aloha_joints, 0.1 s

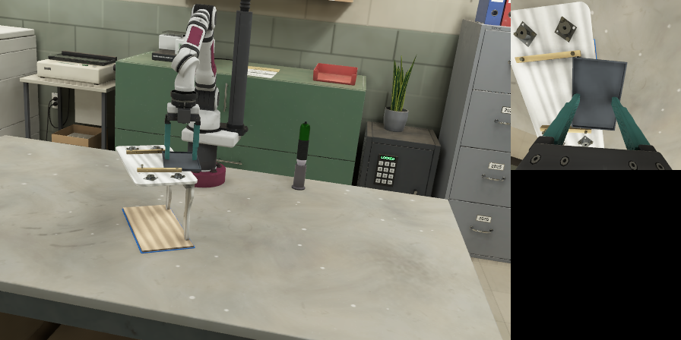R joints -7 22 95 -20 74 -35, 401 48 211, 0 0 -100, -37 93 0, 61. Camera 1778 473 669, -94 -15 -32, -19 98 9
[-0.119, 0.387, 1.663, -0.353, 1.284, -0.618, 0.76]

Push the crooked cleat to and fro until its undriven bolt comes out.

[-0.120, 0.380, 1.636, -0.368, 1.327, -0.640, 0.76]
